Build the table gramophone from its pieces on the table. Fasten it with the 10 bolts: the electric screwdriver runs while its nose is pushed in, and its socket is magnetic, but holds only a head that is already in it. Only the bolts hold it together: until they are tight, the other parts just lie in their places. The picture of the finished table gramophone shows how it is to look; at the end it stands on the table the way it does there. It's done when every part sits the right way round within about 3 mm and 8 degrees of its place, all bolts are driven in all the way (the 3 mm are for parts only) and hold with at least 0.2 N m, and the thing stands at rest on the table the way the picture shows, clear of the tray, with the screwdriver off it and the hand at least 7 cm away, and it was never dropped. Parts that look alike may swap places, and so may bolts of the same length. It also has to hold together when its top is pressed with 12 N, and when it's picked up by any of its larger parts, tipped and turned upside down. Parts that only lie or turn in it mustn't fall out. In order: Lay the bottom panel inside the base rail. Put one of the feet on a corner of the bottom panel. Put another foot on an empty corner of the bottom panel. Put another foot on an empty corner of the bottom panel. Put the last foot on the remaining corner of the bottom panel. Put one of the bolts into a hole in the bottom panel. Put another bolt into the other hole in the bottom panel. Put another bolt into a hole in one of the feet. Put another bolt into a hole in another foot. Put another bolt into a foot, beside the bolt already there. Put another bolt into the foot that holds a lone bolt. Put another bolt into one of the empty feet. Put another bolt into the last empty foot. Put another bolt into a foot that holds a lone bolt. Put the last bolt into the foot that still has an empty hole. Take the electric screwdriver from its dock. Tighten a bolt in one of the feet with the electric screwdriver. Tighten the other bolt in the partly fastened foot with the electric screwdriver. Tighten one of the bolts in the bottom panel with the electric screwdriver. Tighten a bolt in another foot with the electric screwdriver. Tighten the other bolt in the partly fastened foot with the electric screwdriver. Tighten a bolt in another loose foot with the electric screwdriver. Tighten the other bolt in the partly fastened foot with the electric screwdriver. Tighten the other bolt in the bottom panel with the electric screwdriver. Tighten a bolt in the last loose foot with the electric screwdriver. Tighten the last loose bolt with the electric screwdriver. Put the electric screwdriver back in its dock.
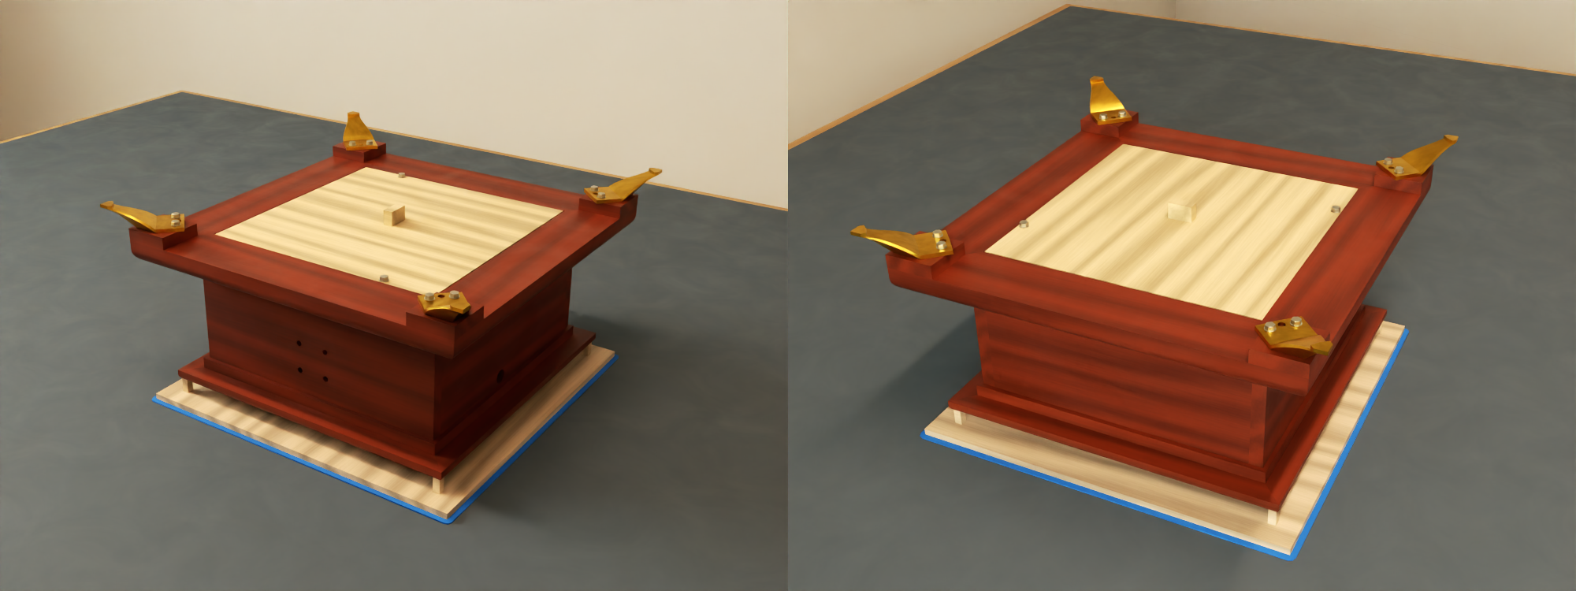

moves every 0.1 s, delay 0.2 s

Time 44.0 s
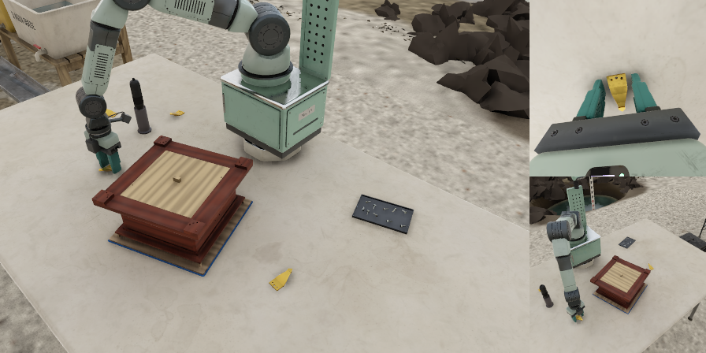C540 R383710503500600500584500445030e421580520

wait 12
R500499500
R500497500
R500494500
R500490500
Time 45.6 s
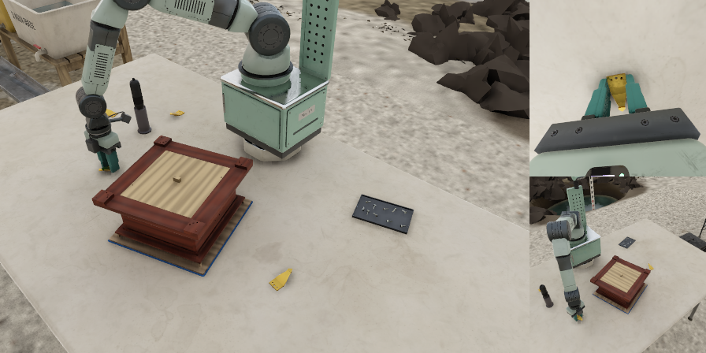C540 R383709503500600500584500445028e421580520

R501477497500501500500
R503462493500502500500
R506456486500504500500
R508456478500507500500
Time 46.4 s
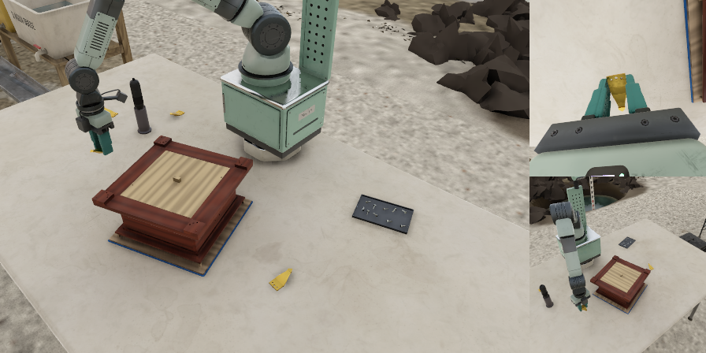C540 R388682490500600500576500435028e434560514

R513478457500510500500
R514482454500510500500
R515487454500510500500
R515490452500510500500
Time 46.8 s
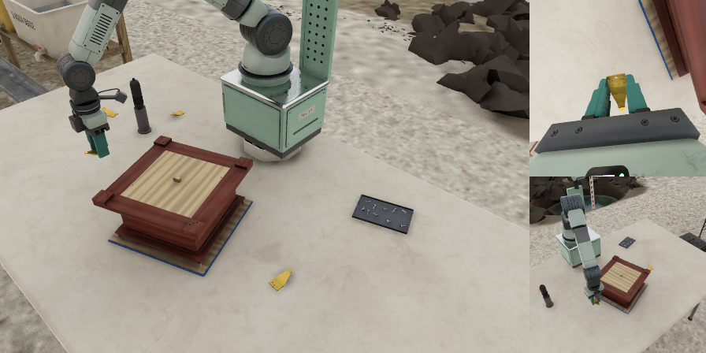C540 R394672471500600500566500424028e442556504

R515493452500510500500
R516494450499511500500
R515496452499512500500
R514497454500512500500
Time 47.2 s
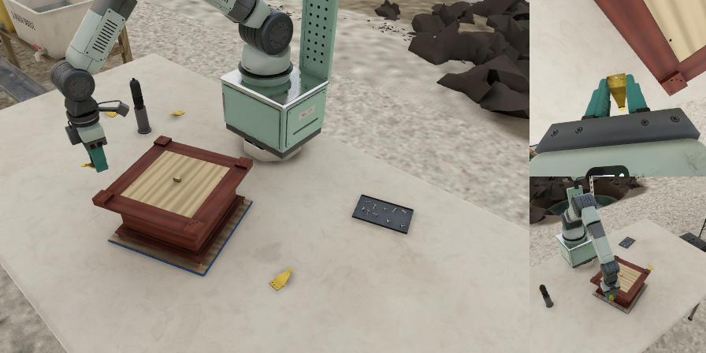C540 R401669450500600500553500415028e449559492

R511499462500510500500
R509500469500509500500
R505502481500506500500
R502503493
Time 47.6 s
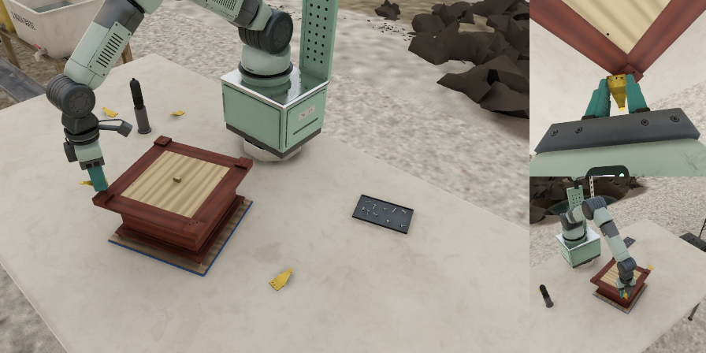C540 R406668433500600500538500408028e453564482

R500503500
hold
hold
hold
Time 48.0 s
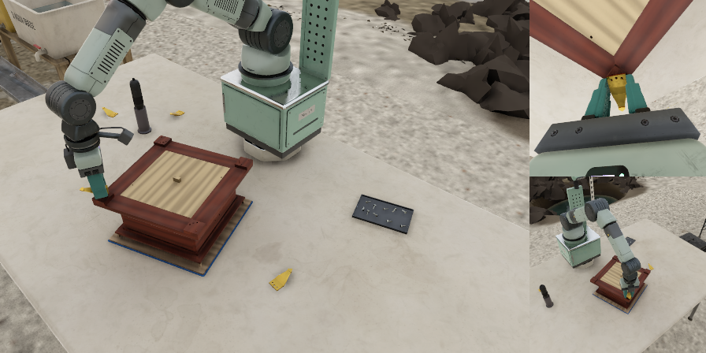C540 R407669431500600500537500407028e453566481

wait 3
R500503500
R500507500
R500508500
R500506499
R500504499
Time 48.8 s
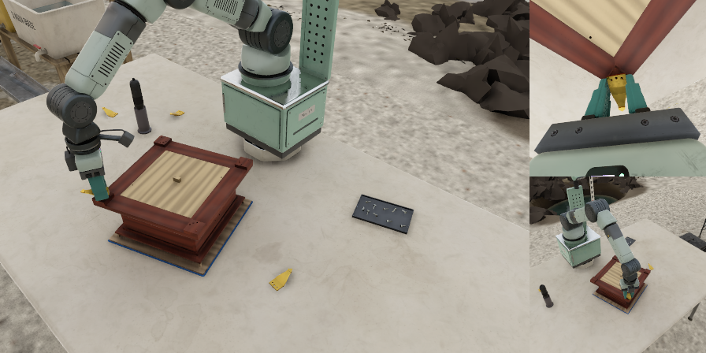C540 R407671431500600500537500407028e453567481

hold
R500501500
R500501500
hold
R500501500
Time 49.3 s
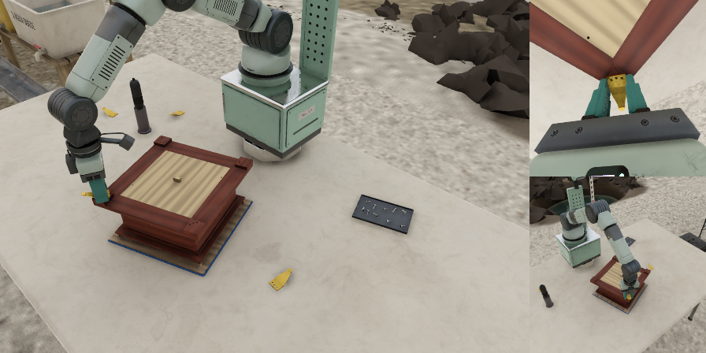C540 R407672431500600500537500407028e452567480

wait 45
R500500500
R500499500
hold
R500499500500500500514
R500500500500500500510
hold
hold
hold
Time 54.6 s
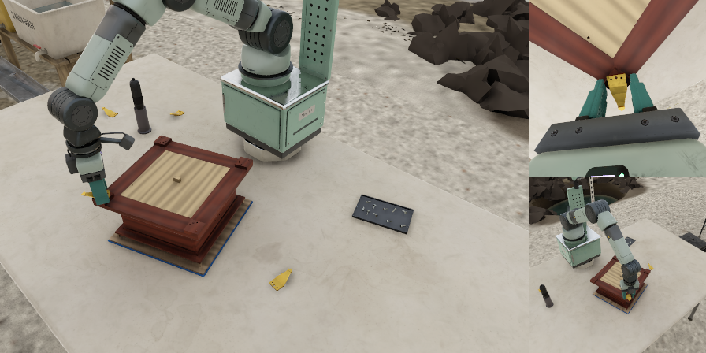C540 R407672431500600500537500407039e452567480

R500498500
R500496500
R500494500
R500491500500500500508
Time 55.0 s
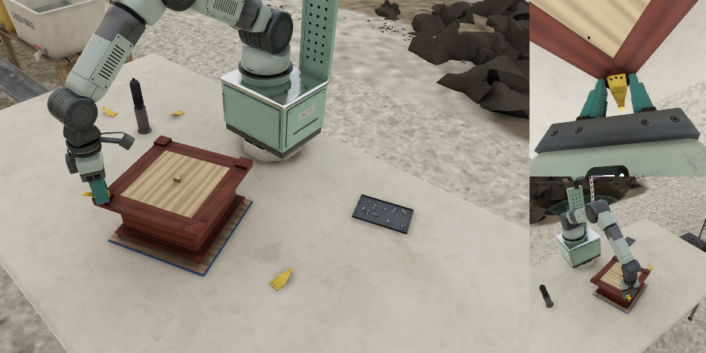C540 R407671431500600500537500407038e453567480

R500486500
R499483504500501500500
R494480519500504500500
R489479535500508500500
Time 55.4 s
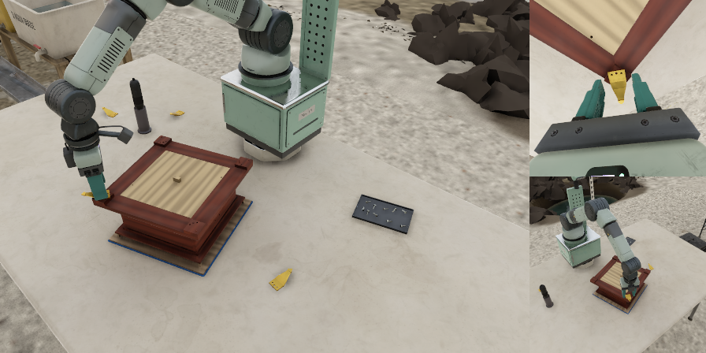C540 R406666432500600500536500407046e454564482

R486483544500509500500
R486489547500509500500
R485492549500509500500
R485494548500508500500
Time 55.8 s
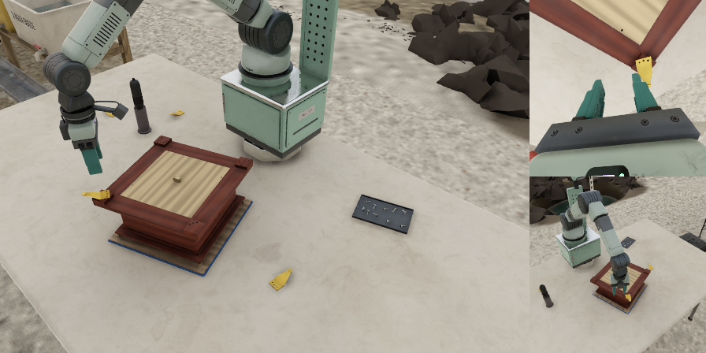C540 R401659449500600500524500403046e454554492

R486495549501507499500
R487496549501507499500
R487497549500508500500
R487499549500508500500
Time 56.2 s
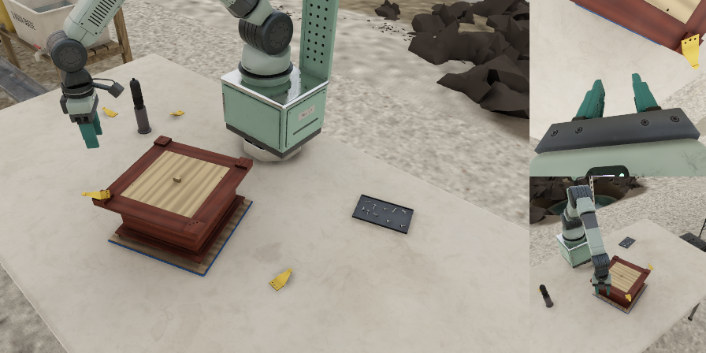C540 R395656471500600500513500401046e452549502

R487500548500507500500
R486502551500507500500
R486504550500507500500
R486505549501507500500
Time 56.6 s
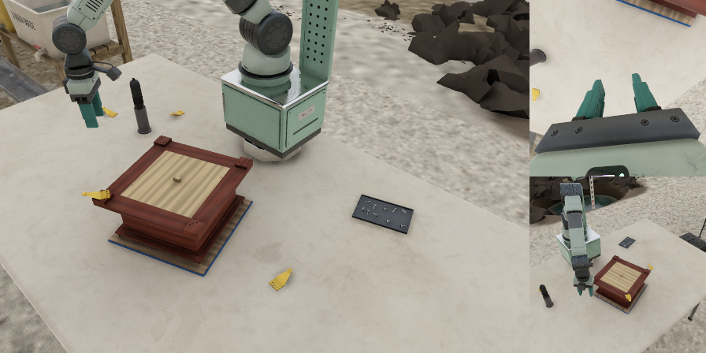C540 R388656493500600500501500400046e449546512

R486507550501508500500
R487508550500508500500
R486509550500507500500
R485510548500507500500
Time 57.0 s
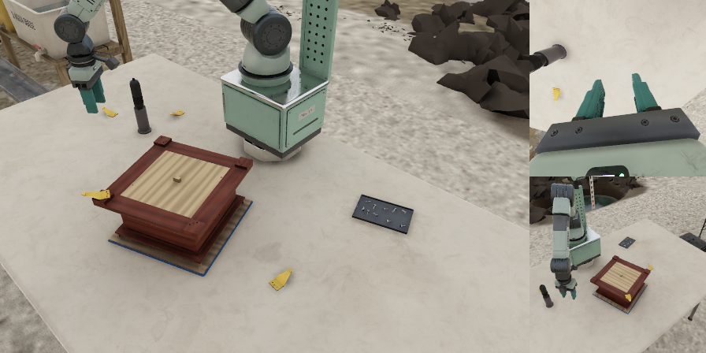C540 R382659514500600500490500401046e444547521

R485512550500507500500
R486514549500507500500
R486515548500508501500
R486517548501508501500
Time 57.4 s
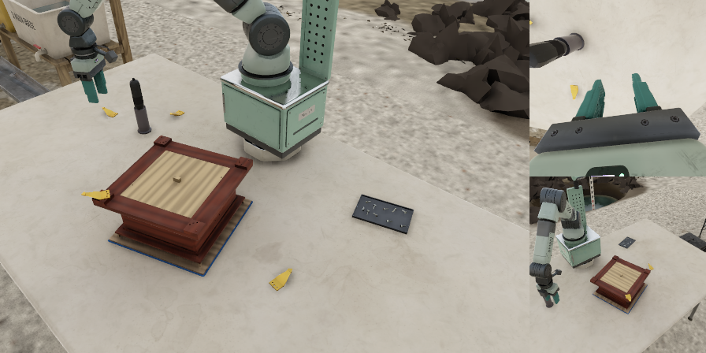C540 R376664535501600500480500402046e437552530

R486518546501507500500
R487521547500507500500
R488524545500507500500
R489527543500507500500
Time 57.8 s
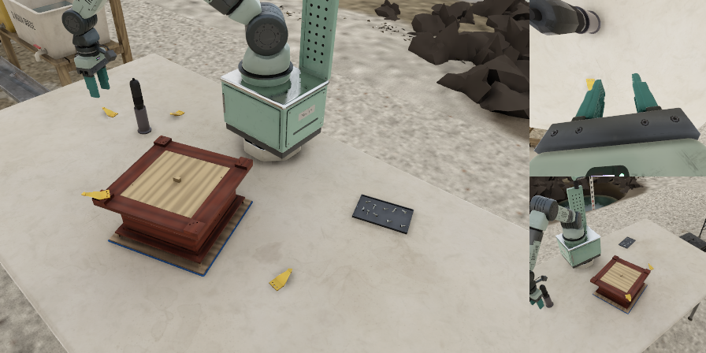C540 R370672556500600500468500405046e429560541

R490530541500508501500
R490535539500508501500
R491539533500507500500
R493540526500507500500
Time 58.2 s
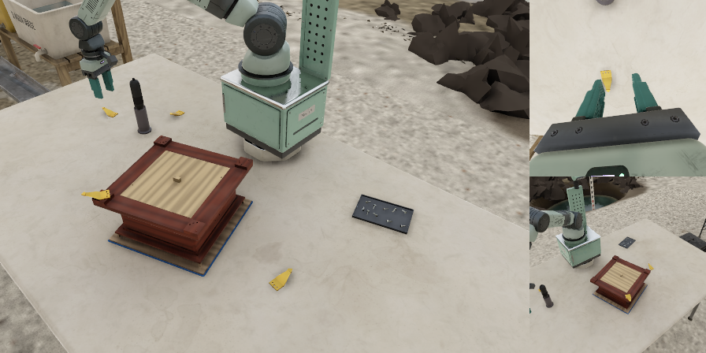C540 R365686574500600500458500409046e422573551

R495536516
R497529508
R498517502
R499508500
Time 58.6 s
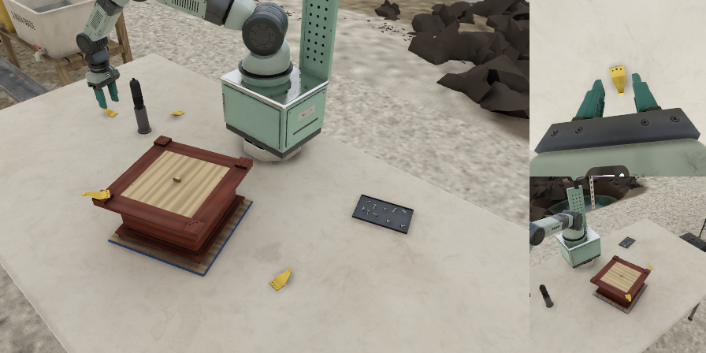C540 R363701582501600499452500412046e417587557

hold
hold
hold
R500500500
hold
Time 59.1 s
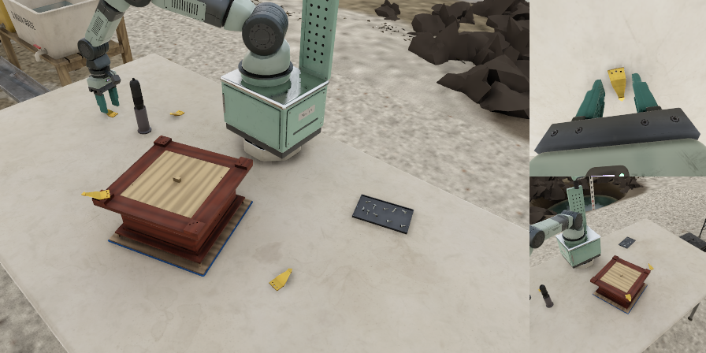C540 R363703582500600500452500412046e417589557

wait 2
R500502500
R500505501
R500506501
R500505501500499500500
R500505500
R500506500
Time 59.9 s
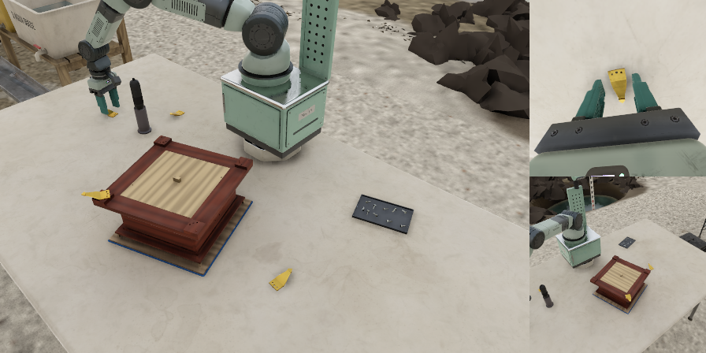C540 R363705582500600500452500412046e416591558

R501506500
R501506500
R500506500
R499505500
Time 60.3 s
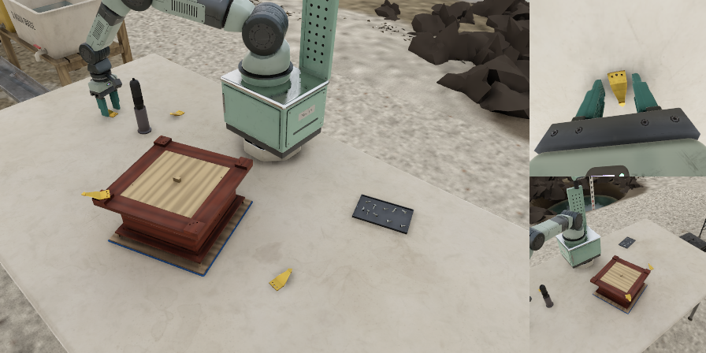C540 R363708582500600500453500412046e416592558

R499503500
R500502500
R501502500
R501502500
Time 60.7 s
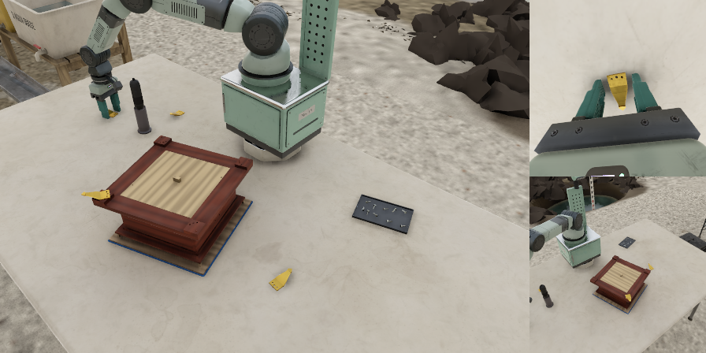C540 R363709582500600500453500412046e416594558

R500500500
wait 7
R500500500500499500460
R500500500500499500460
R500500500500500500460
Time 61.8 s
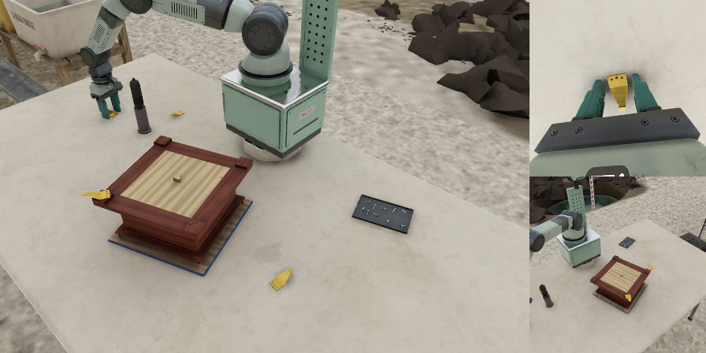C540 R363710582500600500454500411046e416594558

hold
hold
R500500500500500500460
hold
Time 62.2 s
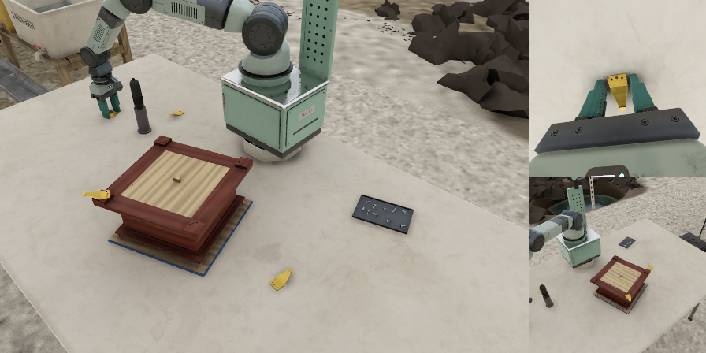C540 R363710582500600500454500411028e416594558

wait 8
R500498500
R500496500
R500493500
R500488499
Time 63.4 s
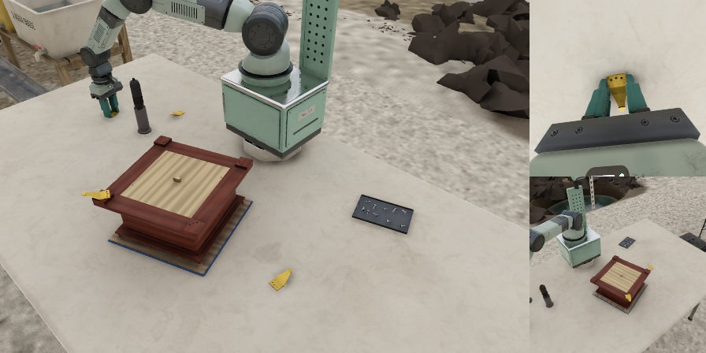C540 R363709582500600500453500411028e416593558

R500472493500502500500
R501457486500505500500
R505454477500508500500
R511462469500509499500
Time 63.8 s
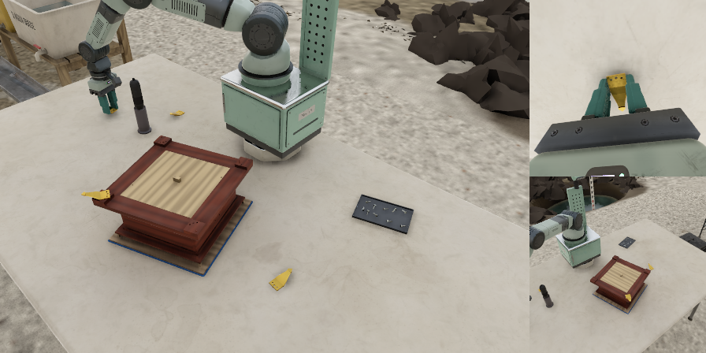C540 R363700580500600500451500413028e418584555

R515466462501510499500
R517472460500510499500
R519475456500510500500
R520481459500510500500
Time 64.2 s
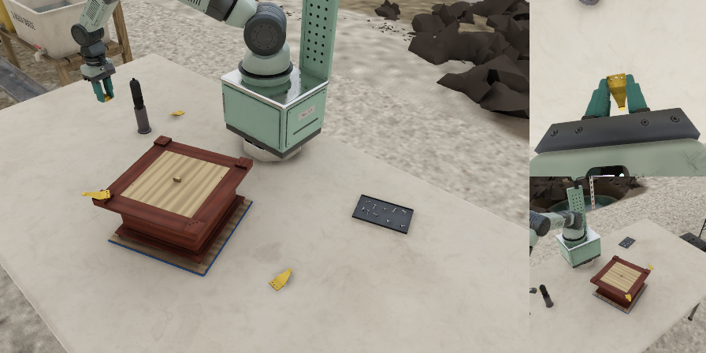C540 R368684566500600500440500420028e424568542

R522483458500509500500
R525485458500509499500
R527487457500509499500
R528489460500508499500
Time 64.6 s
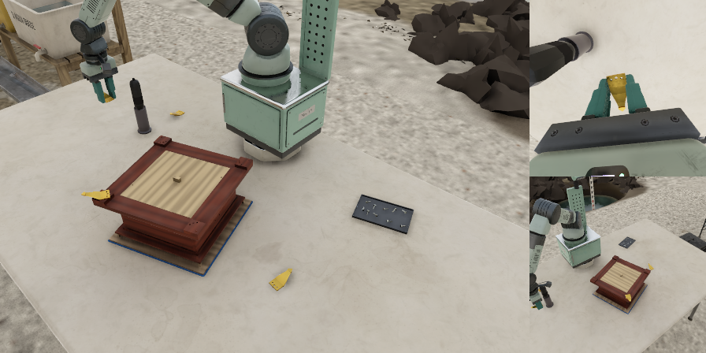C540 R377675548500600500429500430028e433557529

R529491458500508500500
R531494457500508500500
R532496459500507500500
R534496458500507500500
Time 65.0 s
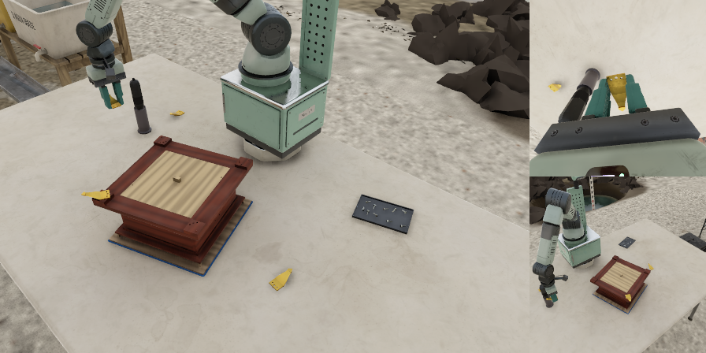C540 R390671529500600501420500439028e443549518

R536495459500507500500
R537494462499507500500
R539495461499507500500
R539497463500507499500
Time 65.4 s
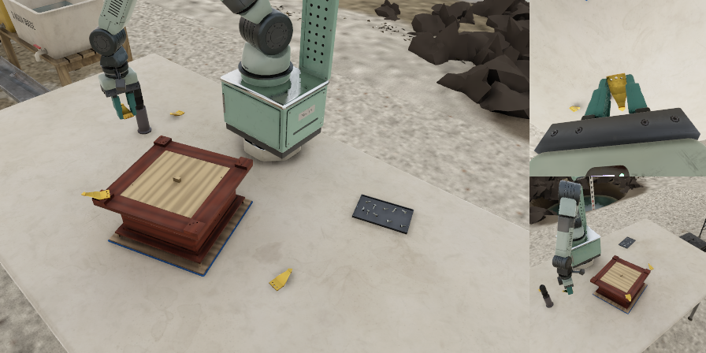C540 R405669512500600501414500448028e455543509

R539498465500507499500
R539499467500507500500
R533500472500506500500
R525500477500505500500
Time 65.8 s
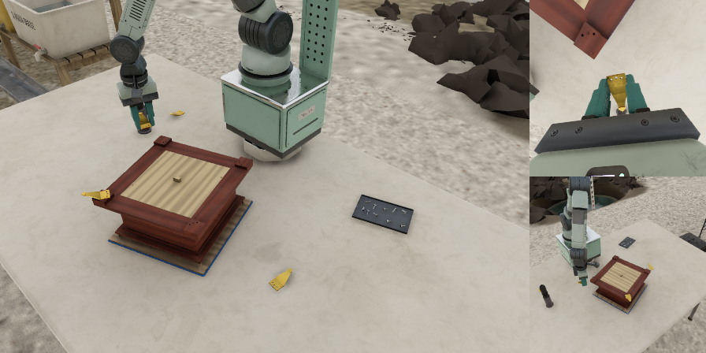C540 R422668496500600500409500458028e467540501

R514502487
R505503496
R500503499
R499501500
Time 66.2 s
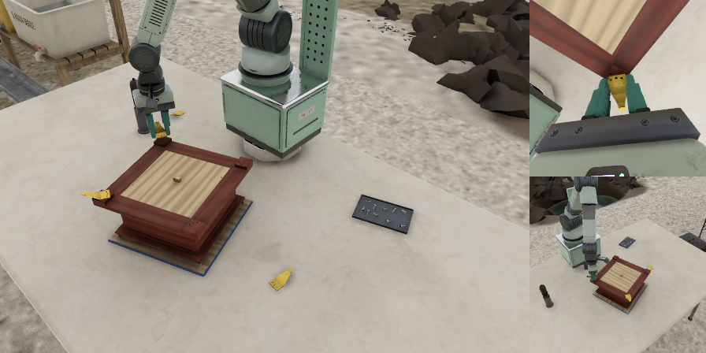C540 R431668488500600500407500463028e472540498

hold
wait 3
R500501500
R501505500
R501508500
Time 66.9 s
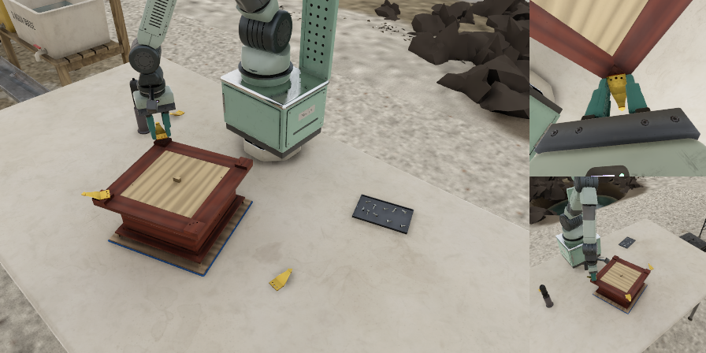C540 R431669488500600500407500463028e471540498

R501507501
R500505501
R500503501
R500502500
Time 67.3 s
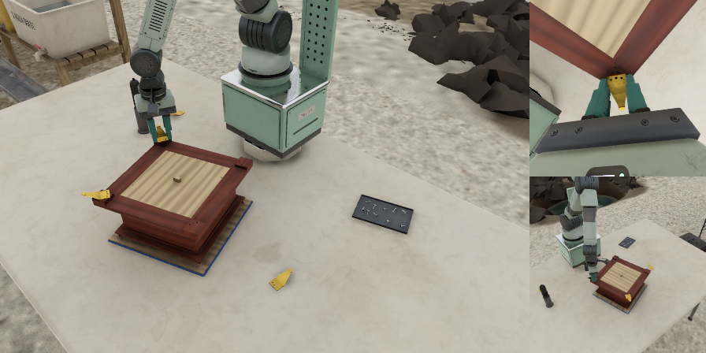C540 R432672488500600500407500463028e469541497

R500502500
hold
hold
hold
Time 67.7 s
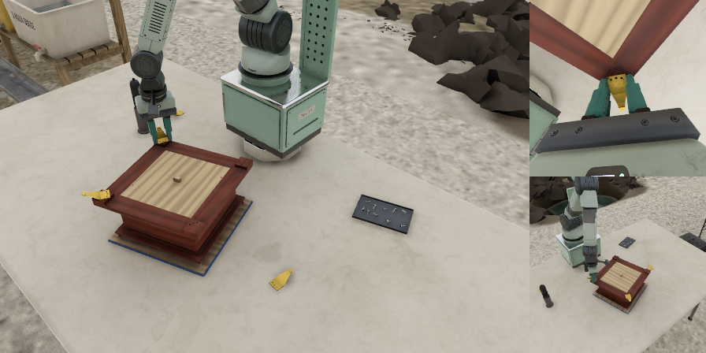C540 R432672489500600500407500463028e469542497

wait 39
R500500500
hold
hold
R500500500500500500514
R500500500500500500510
hold
hold
hold
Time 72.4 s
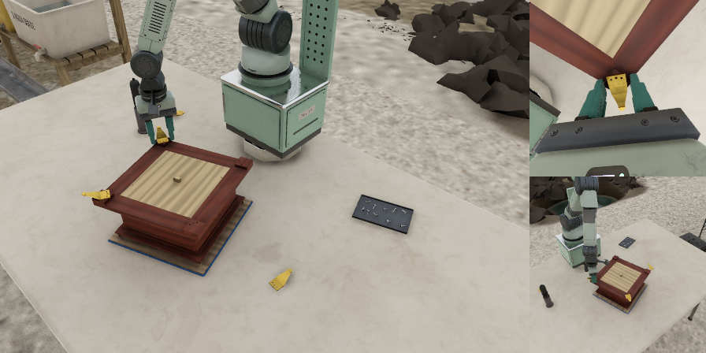C540 R431672489500600500407500463041e469542497

hold
R500499500
R500497500
R500495500
R500493500
